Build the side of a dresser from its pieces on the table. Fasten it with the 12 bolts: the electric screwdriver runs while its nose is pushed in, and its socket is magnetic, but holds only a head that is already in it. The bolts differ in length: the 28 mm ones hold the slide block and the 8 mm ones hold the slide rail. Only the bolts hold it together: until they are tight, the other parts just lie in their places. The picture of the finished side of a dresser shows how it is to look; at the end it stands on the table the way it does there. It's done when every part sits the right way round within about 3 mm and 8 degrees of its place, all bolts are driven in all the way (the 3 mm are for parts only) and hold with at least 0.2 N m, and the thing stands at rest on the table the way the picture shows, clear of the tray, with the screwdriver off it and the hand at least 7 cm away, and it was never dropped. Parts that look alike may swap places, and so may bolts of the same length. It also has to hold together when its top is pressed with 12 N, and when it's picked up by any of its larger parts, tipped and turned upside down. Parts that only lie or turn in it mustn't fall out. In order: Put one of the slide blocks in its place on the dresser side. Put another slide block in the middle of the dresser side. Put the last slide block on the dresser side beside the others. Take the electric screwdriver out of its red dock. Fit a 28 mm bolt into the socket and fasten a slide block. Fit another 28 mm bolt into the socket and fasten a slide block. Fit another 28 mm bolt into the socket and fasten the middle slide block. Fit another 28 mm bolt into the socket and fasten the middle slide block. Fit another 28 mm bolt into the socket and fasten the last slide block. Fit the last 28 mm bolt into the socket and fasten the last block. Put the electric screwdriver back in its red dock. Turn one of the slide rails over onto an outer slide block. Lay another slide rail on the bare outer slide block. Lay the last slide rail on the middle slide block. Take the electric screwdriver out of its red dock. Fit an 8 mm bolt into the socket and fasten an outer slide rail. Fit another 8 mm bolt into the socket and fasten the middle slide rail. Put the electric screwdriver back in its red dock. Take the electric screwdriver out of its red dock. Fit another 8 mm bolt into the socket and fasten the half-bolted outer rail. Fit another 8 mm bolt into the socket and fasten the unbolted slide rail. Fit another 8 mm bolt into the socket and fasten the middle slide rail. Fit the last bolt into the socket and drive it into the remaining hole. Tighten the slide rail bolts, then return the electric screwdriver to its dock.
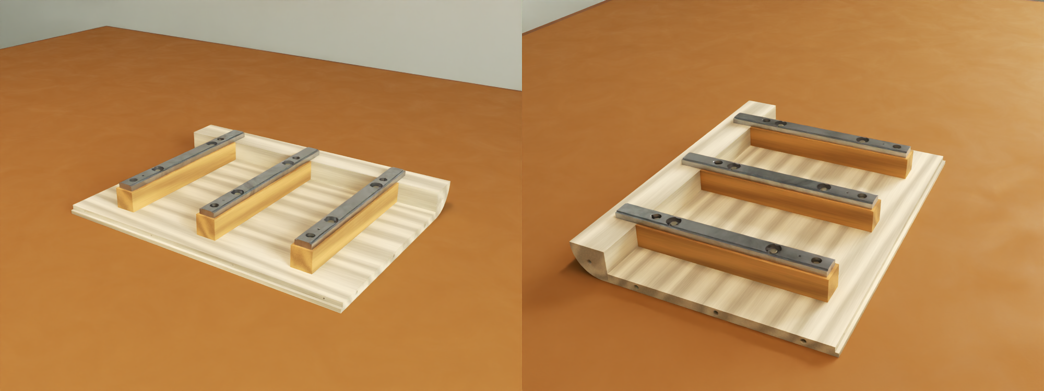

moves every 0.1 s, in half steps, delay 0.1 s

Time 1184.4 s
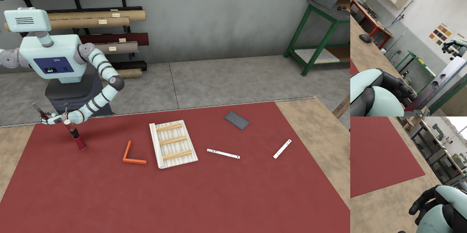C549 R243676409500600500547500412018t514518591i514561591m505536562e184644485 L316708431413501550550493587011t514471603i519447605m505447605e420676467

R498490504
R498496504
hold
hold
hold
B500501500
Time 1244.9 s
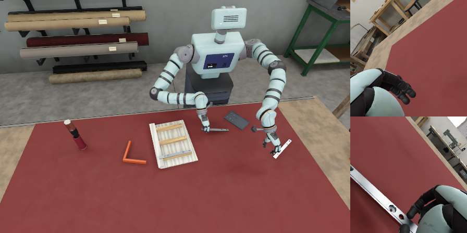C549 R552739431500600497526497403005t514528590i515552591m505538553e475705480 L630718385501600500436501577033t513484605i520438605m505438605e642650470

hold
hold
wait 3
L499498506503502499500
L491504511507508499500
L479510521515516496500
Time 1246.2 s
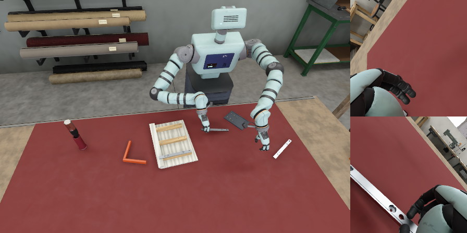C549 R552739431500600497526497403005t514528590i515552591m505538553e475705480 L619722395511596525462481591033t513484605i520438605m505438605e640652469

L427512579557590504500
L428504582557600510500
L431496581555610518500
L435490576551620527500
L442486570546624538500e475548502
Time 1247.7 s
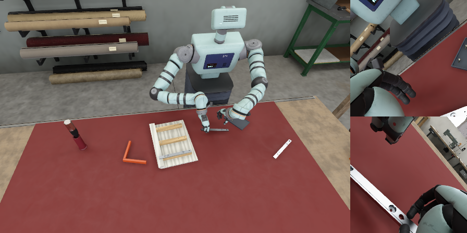C549 R552739431500600497526497403005t514528590i515552591m505538553e475705480 L576718435492600499539502408033t513484605i520438605m505438605e628677471

L494494508497516516500
hold
hold
hold
L501496503500500500500
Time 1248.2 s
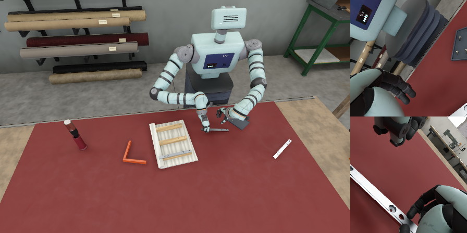C549 R552739431500600497526497403005t515528590i515552591m505538553e475705480 L574717436478598500524505403033t513484605i520438605m505438605e627679471

hold
hold
L503498503
L501506503
L500518504
L498532505
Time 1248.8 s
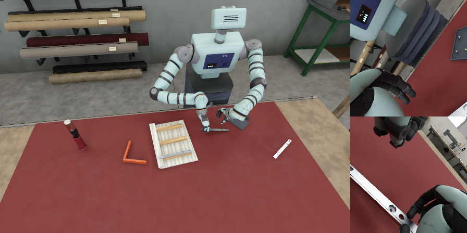C549 R552739431500600497526497403005t515528590i515552591m505538553e475705480 L573718436478598500524505403033t513484605i520438605m505438605e627679471

L496544505
L496540505
L498524504
L500510504
hold
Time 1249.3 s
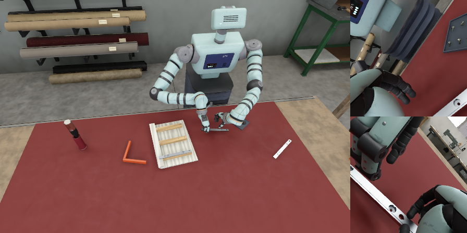C549 R552739431500600497526497403005t515528590i515552591m505538553e475705480 L572728436478598500524505403033t513484605i520438605m505438605e623684473

hold
hold
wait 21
L501498503
L501502503502502501500
L500508500505504502500
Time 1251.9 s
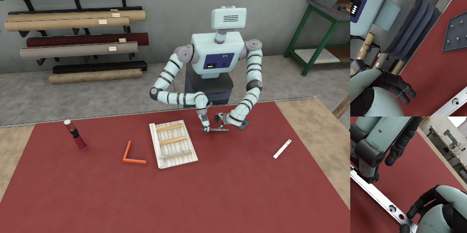C549 R552739431500600497526497403005t515528590i515552591m505538553e475705480 L572729436478598500524505403033t513484605i520438605m505438605e623684473

L496514498509506504500
Ri501493497 L497512503508506501500e399450514
L501502507e431464513
hold
L506494507
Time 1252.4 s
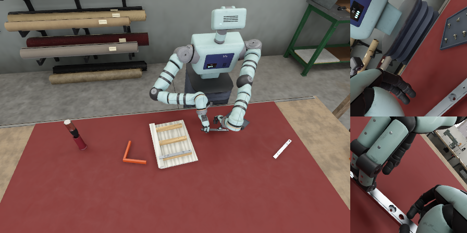C549 R552739431501600497526497403005t515528590i515552592m505538553e475706480 L571732435477597507520512403033t513484605i520438605m505438605e606676475

hold
hold
hold
hold
L503496508
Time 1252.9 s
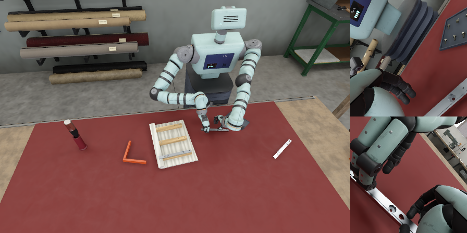C549 R552739431500600497526497403005t515528590i515552592m505538553e475706480 L571732435477597507520511403033t513484605i520438605m505438605e605675475

Le507504499
L503496508
hold
hold
hold
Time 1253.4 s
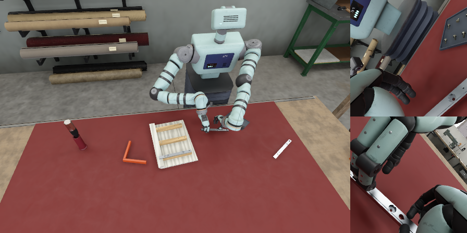C549 R552739431500600497526497403005t515528590i515552592m505538553e475705480 L571732435477597507520511403033t513484605i520438605m505438605e605676475

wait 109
Le496498500
Le483490503
Le484494502
L502496505e495502498
L502496505
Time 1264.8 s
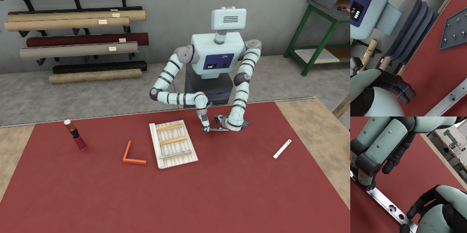C549 R552739431501600497526497403005t515528590i515552592m505538553e475706479 L571732435477597507520511403033t513484605i520438605m505438605e602674476

hold
hold
hold
hold
hold
hold
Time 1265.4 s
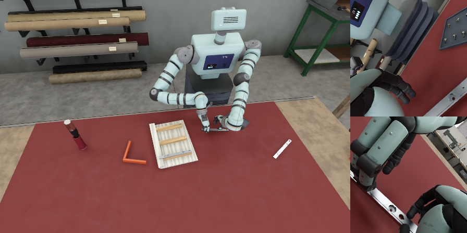C549 R552739431500600497526497403005t515528590i515552592m505538553e475706479 L571732435477597507520511403033t513484605i520438605m505438605e602674476

hold
hold
hold
hold
hold
hold
hold
hold
hold
hold
hold
hold
hold
hold
hold
hold
hold
hold
hold
hold
hold
hold
hold
hold
Rt501507496
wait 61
L504494506e511506496
L504492502499500502500e521512492
L504488500e536520488
L507486499499498502500e553528484
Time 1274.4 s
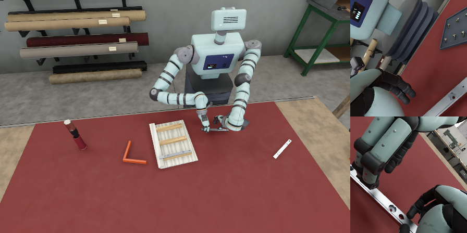C549 R552739431500600497526497403005t515528590i515552592m505538553e475706479 L571731434477597506520511403033t513484605i520438605m505438605e603675475

L512484503
Rt500507497 L517484512
L519486522500500500500
L519490526501502498500
L512492521
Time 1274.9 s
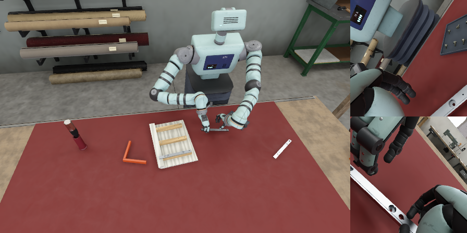C549 R552739431500600497526497403005t515528590i515552592m505538553e475706479 L574728436477597506521511403033t513484605i520438605m505438605e621683472

L506494511
hold
hold
hold
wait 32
R505496502 L505496504 B500499500
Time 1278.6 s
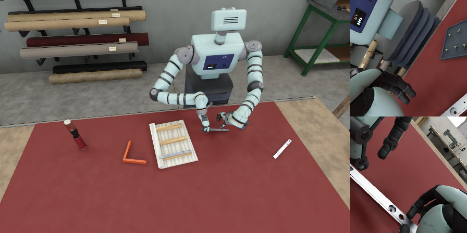C549 R552739431500600497526497403005t515528590i515552592m505538553e475706479 L575728437477597506520511403033t513484605i520438605m505438605e625685472

R510496502 L511496505 B500496500
R514496504 L515498505 B500493500
R518496504 L518498504 B499491500
R523496504 L522496505 B499489500
R526496505 L527496508 B500487500
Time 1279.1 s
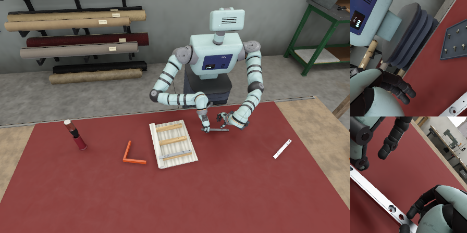C549 R552739431500600497526497403005t514528590i515552592m505538553e475707477 L576728437477597506520511403033t513484605i520438605m505438605e626686472

R528498506 L530496507 B500486500
R529498504 L529498504 B499486500
R529496504 L528498506 B499486500
R528494506t501507496 L527496508 B499486501
R525496507 L527496508 B499487501
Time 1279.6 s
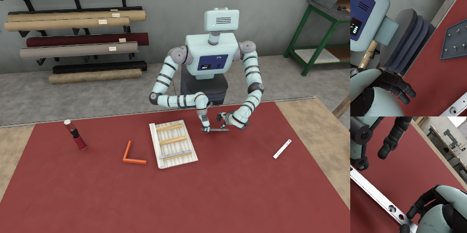C549 R552739431500600497526497403005t514528590i515552592m505538553e474710474 L576728437477597506520511403033t513484605i520438605m505438605e626688471

R522496505 L522496505 B500489500
R518496504 L518498504 B500492500
R512496503 L514498504 B500495500
R507496503 B500497500
L505496504
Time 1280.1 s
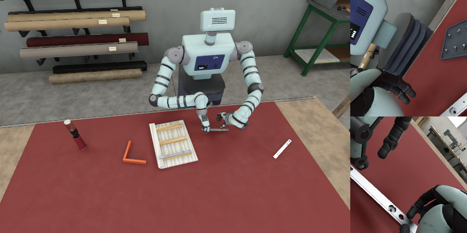C549 R552739431500600497526497403005t515528590i515552592m505538553e474711472 L576728437477597506520511403033t513484605i520438605m505438605e626689471

hold
R501496503
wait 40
Ri501492496
hold
hold
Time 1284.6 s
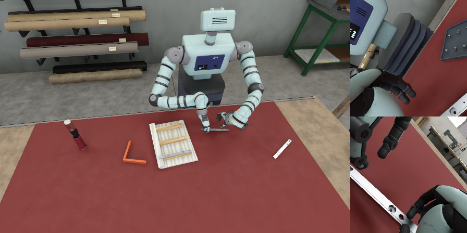C549 R552739431500600497526497403005t515528590i515552592m505538553e474711472 L576728437477597506520511403033t513484605i520438605m505438605e626688471

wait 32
L501498503
L499504502
L494510499498502499500
L488518497498504499500
L486524496497504501500
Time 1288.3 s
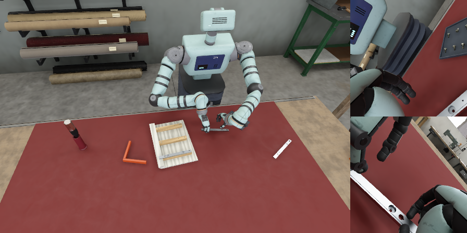C549 R552739431500600497526497403005t515527590i515552592m505538553e474711472 L575729437477597506520511403033t513484605i520438605m505438605e625689471

L485528495497504501500
L482530496497504501500e460496497
L486528498498504499500
L492522499496504498500
L494514499
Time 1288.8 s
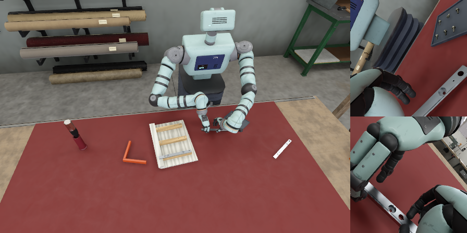C549 R552739431500600497526497403005t515527590i515552592m505538553e474711472 L571738435477597506516510402033t513484605i520438605m505438605e615690471

L495508502
hold
hold
hold
hold
hold
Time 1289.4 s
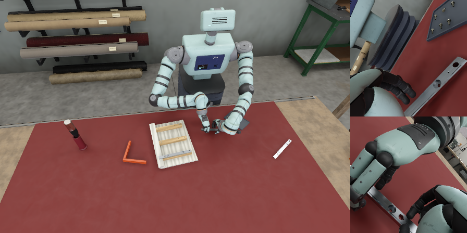C549 R552739431500600497526497403005t515527590i515552592m505538553e474711472 L569741434478597505515509401033t513484605i520438605m505438605e612690472

hold
Rt500508496
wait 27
Lt500498500
Lt500495500i500504500m500504500
hold
Lt500499500i499500500m501500500
Lt500493499i499502500m500502500
Lt501488497i499505499m500505499
Lt501482494i499509498m500509497
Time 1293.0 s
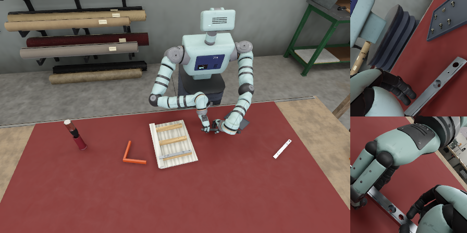C549 R552739431500600497526497403005t515527590i515552592m505538553e474711472 L569741434478597505515509401024t513477604i519441605m505441605e612690472

Lt502483494i500509498m500508497
Li500507499m500507498
Lt501488496i500507498
Lt501487496i499508498
Li499508498m499507498
Lt501486495i499509498m499508498
Lt501485494m499508497
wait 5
Ri501493496
hold
Lt501485495
hold
Li499509497
Lm500508497
Lt501485494
Rt501507496
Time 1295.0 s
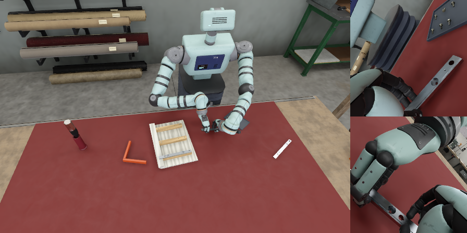C549 R552739431500600497526497403005t514527590i515552592m505538553e474711472 L569741434478597505515509401011t513470603i520446605m505446605e612690472

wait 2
Rt501504498i501496498
Rt500501500i500499500
Rt500499500i500501500
Rt500498500i500502500 Li498510497
Rt500497500i500503500
Rt500496500i500504500m500500501
Rt499492501i499507500m500499504 Li499509497
